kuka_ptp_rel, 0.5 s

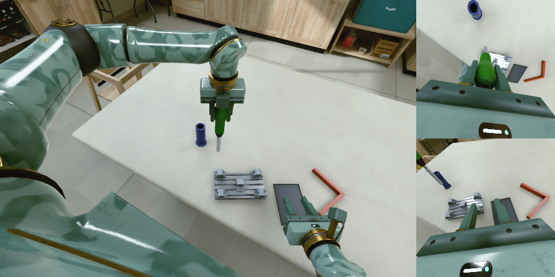R joints 24 40 -75 115 -13 -51 -96, 398 -65 168, 76 44 -47, 50 -86 0, 39. L joints 82 42 -89 96 -131 102 52, 480 217 282, 1 0 -100, 50 -87 0, 36. Torso joints 448. Base. Camera 99 38 718, 53 31 -79, 50 -87 0

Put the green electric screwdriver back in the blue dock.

L: PTP_REL {A1 3.69, A2 3.05, A3 -0.62, A4 -12.51, A5 4.05, A6 0.25, A7 -15.85}
L: GRIP(25.1)
